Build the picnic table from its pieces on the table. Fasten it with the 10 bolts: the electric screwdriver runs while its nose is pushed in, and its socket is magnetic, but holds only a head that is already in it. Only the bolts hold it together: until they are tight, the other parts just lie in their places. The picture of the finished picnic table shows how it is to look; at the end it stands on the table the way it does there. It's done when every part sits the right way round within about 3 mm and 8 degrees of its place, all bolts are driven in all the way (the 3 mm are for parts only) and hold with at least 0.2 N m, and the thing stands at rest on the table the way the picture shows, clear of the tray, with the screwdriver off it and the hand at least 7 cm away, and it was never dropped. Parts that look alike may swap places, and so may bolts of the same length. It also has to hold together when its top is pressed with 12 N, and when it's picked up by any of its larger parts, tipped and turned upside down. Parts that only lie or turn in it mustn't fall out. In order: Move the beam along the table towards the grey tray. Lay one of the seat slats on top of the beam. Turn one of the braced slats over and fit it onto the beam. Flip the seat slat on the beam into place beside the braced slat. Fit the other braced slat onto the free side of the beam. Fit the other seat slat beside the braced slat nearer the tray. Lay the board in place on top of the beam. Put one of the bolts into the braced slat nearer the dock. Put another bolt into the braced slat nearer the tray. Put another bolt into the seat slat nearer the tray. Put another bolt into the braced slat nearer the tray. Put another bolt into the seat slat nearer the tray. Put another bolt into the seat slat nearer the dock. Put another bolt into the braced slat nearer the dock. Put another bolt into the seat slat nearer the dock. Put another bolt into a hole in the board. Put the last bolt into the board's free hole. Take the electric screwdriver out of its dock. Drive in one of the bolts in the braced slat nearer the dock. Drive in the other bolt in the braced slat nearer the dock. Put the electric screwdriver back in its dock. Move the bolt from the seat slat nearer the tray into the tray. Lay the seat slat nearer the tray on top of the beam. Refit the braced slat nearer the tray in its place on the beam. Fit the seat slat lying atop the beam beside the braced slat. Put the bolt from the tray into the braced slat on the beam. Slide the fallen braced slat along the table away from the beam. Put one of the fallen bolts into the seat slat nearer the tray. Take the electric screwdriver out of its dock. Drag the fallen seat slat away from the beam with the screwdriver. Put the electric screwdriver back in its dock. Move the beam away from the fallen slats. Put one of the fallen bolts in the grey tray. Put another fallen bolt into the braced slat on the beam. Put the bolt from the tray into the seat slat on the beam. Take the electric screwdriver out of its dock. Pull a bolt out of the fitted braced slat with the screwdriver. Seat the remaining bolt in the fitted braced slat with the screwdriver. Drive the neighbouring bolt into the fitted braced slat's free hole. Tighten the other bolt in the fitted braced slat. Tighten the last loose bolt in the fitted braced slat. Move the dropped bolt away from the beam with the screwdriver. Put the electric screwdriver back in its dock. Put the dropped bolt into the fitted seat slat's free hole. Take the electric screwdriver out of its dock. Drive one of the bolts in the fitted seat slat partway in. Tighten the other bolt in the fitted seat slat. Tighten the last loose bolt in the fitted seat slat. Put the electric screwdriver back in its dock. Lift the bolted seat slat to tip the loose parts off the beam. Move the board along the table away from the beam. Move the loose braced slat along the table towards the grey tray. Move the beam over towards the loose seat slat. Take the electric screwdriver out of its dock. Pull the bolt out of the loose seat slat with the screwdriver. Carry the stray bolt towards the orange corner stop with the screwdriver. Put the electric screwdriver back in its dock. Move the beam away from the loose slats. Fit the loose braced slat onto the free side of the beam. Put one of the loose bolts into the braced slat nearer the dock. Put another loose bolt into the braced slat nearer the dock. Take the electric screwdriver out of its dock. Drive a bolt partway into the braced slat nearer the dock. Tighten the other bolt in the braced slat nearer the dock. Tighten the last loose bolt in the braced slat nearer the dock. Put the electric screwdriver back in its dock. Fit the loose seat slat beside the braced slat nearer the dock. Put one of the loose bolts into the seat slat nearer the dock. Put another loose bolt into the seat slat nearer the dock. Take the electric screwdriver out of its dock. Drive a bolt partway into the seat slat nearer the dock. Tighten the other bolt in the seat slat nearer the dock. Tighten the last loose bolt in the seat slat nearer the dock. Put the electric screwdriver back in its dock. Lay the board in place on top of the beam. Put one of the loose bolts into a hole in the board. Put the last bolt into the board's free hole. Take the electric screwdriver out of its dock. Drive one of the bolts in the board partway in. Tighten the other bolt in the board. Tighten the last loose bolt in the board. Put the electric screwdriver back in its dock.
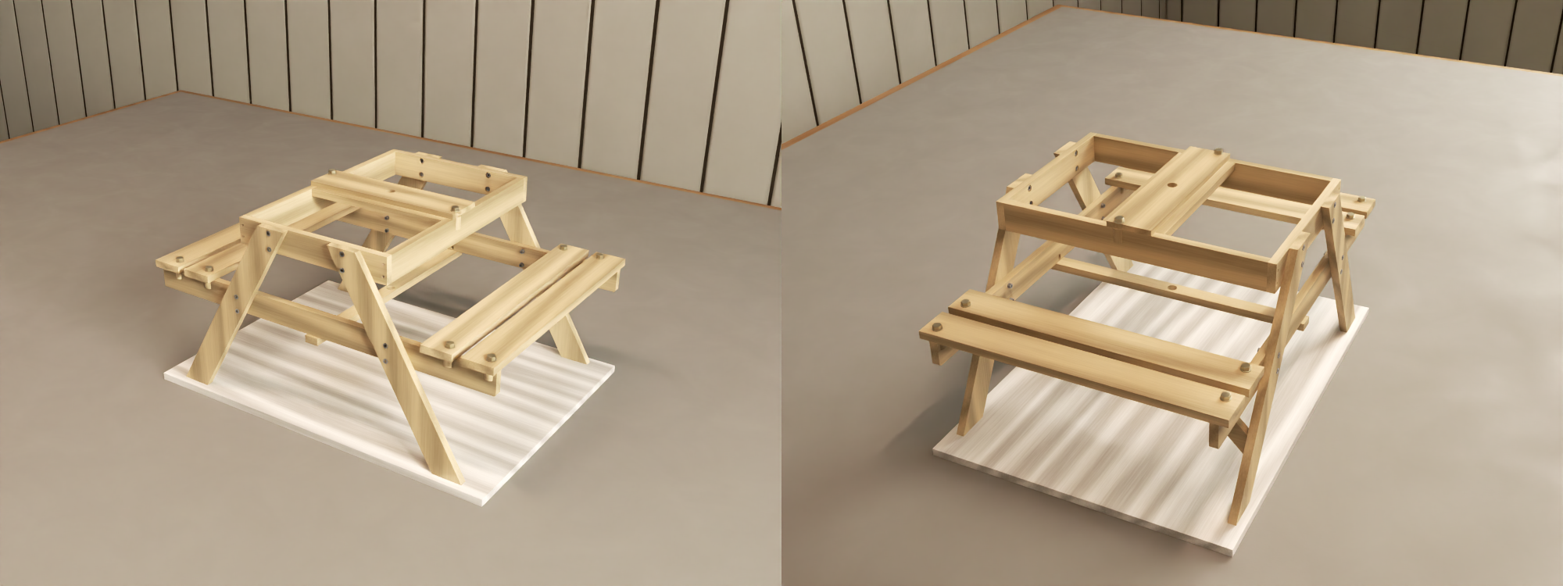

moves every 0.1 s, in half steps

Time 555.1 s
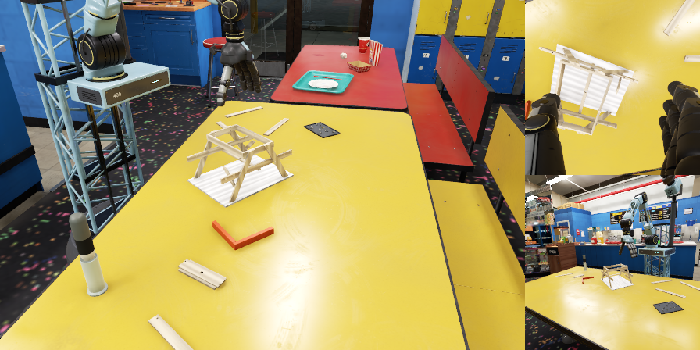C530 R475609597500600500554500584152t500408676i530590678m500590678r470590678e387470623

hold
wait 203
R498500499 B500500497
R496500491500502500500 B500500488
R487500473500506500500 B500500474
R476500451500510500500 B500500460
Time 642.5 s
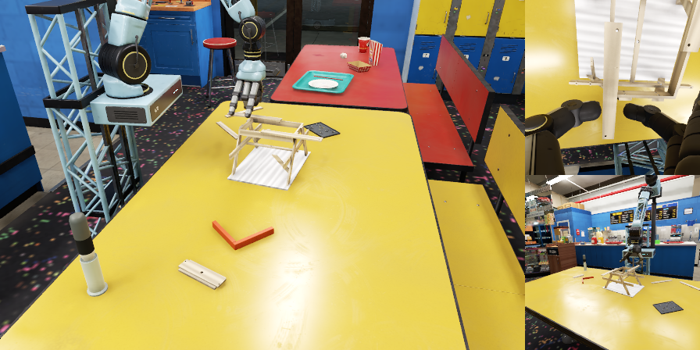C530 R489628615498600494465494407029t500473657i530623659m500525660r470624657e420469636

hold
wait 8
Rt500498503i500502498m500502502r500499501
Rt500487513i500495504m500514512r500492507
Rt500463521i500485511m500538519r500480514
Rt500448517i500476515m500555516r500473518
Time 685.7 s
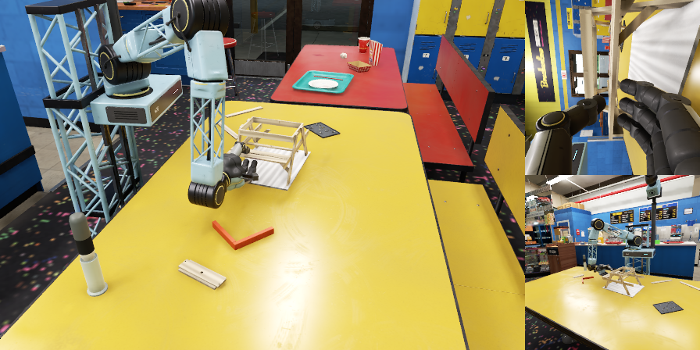C530 R482653558535508593496600492019t500478676i530519678m500520678r470520678e459535520

R484492462
R485478460
R488460464
R487446468e482460508
R491446475
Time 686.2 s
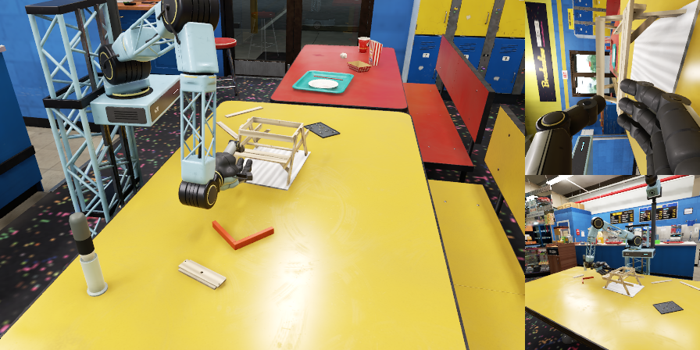C530 R479645548536509593496600492018t500478676i530519678m500519678r470520678e454529519

R495460484
R497478489
R498490495
hold
hold
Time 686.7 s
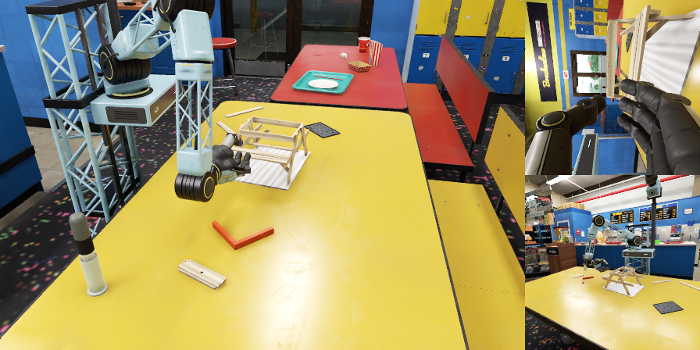C530 R478639545535509593496600492018t500478676i530519678m500519678r470520678e452525520

hold
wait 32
Rt500498501i500504501m500503501r500504501
Rt500482505i500525505m500518505r500528506
Rt500457507i500559503m500543506r500564502
Rt500438500i500586487m500560500r500590483
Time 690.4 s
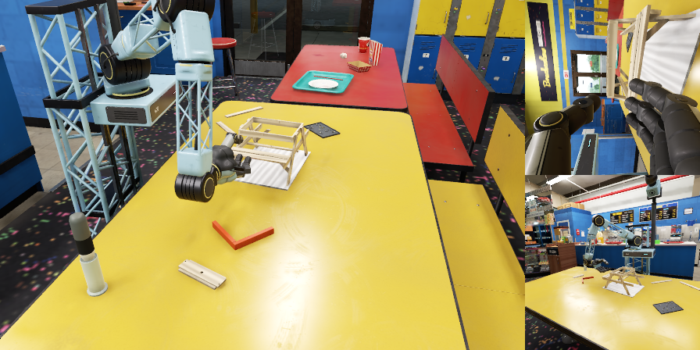C530 R478639545535508593496600493051t500463681i530544684m500537683r470547685e452525520

Rt500445495i500580473m500552495r500575475
Rm500533493
Rr500519486
Rt500493497i500508494
hold
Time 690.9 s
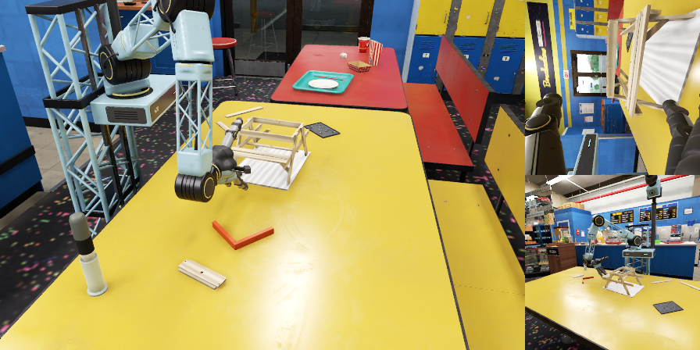C530 R478639545535508593496600493152t500410677i530623658m500590678r470623659e452525520

hold
hold
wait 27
R499500502t500501500m500499500
R497492505499496497500t500505500m500495500
R492482511498490495500t500508500m500492500
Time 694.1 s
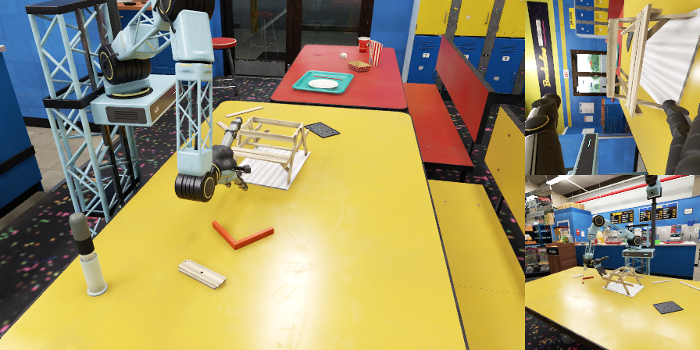C530 R477639545534508594497600492152t500409676i530625657m500588678r470625657e452524520

R486464522496480491500t500510500m500490500
R479448534493470487500t500510499m500490499
R473432542493462483500t500509500m500490500
R468424547492456480500t500507500m500490500
R467422553492452477500t500506500m500489500
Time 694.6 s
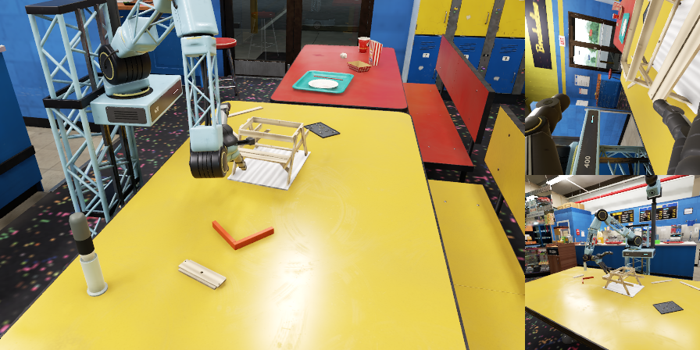C530 R471624555509511599513598488126t500423677i530625657m500573678r470625657e450510531

R467424557494448474500t500506499m500489500
R468424560496446473500t500507499m500489500
R467426562499446472500t500508499m500489500e488432578
R467430562501444469500t500508500m500488500
R469434563502442467500t500508500m500488500
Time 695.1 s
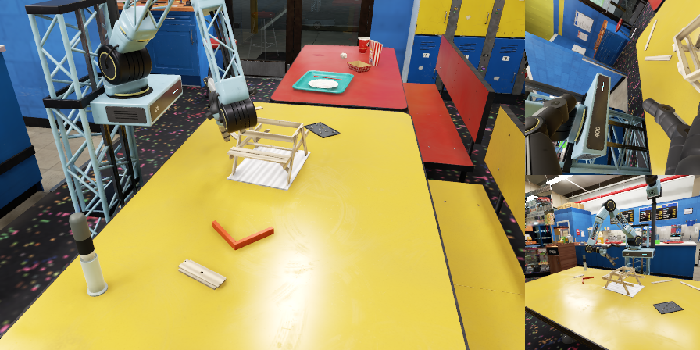C530 R460604571466519592542591497099t500433676i530625657m500555678r470625657e446491550

R473440563505442466500t500509500m500488496
R477444565508444468500t500509500m500488490
R479452564510444469500t500510500m500489486
R480458562511444467500t500509500m500490486
R480466562513444468500t500509499m500491491
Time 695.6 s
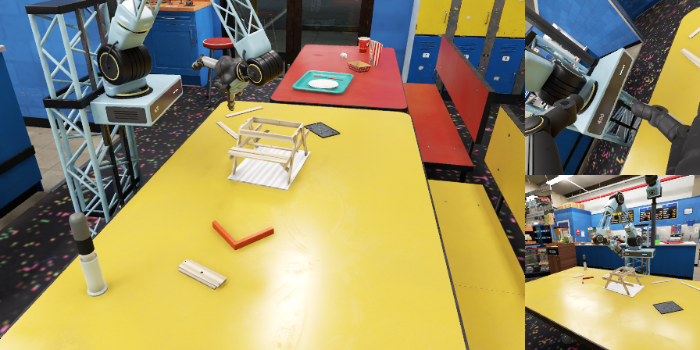C530 R454591586434529569561575527070t500444676i530625657m500537666r470625657e437477570

R480472562514444469500t500510494m500490496
R483480561518446471500t500511489m500491499
R483486561520446472500t500511485m500495500
R485492562520446472500t500510487m500497500
R488498564520446472500t500510492
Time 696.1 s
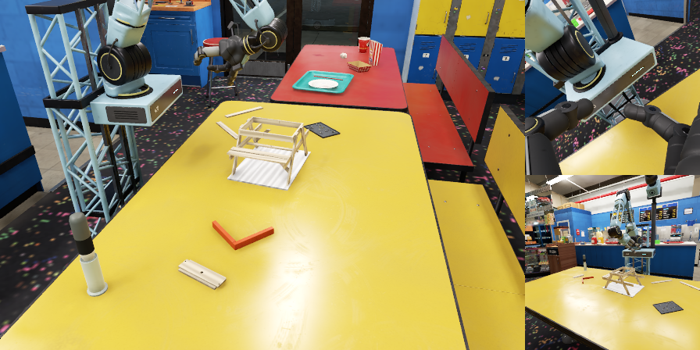C530 R448586602417543535554550568041t500461664i530625657m500526660r470625657e428469585

R488506564521444473500t500508497
R491514563525444475500t500507499
R494520562526446477500t500506500
R495526561526446477500
R497530560526446477500
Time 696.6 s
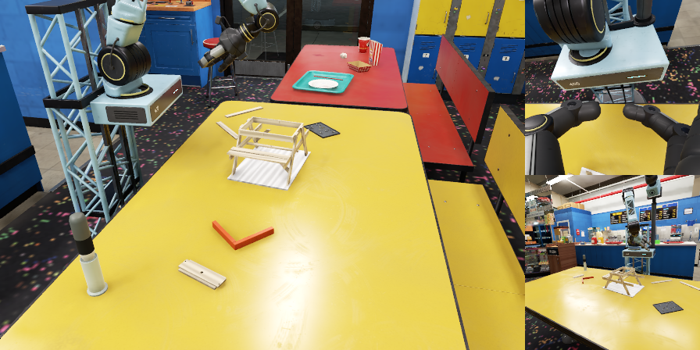C530 R445591620420560499513519597029t500473657i530625657m500525660r470625657e424466596

R500534559526446477500
R503540558527444478500
R503548558528444481500
R505554559529444484500
R507556558529444484500
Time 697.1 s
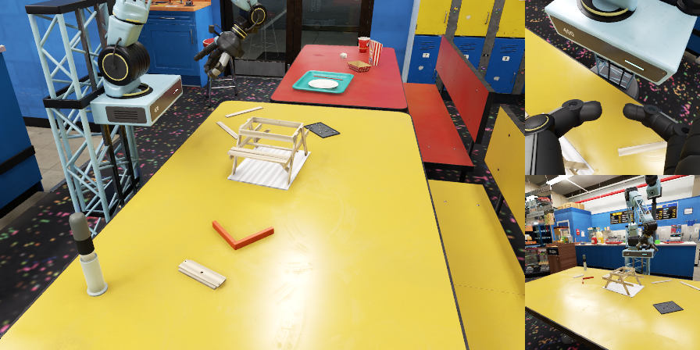C530 R446603635438576478462496593028t500474657i530625657m500525660r470625657e426467602

R507560558529444484500
R507564556529444484500
R509572555530442487500
R511578556530442487500
R510580558530442487500
